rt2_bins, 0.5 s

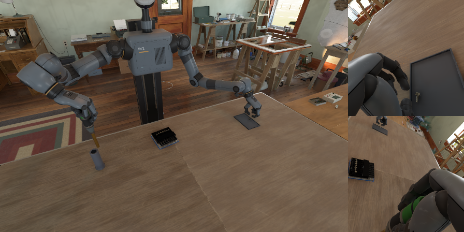R 535 -405 303, -4 6 -100, 44 90 3, 25, tips 17 18 124, 24 57 125, 6 61 124, -14 43 56. L 531 531 26, 1 0 -100, -92 -39 0, 5, tips 17 -31 108, 25 -61 109, 6 -44 75, -13 -40 66. Base. Camera 1181 -288 722, -74 30 -60, 38 92 -2

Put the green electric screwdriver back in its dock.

0 129 111 126 128 128 120 229 128 128 128 128 128 128 128 128 128 128 128 128 128 128 128 128 128 128 243 128 128 128 128 128 128 128 128 128 128 128 128 128 128 128
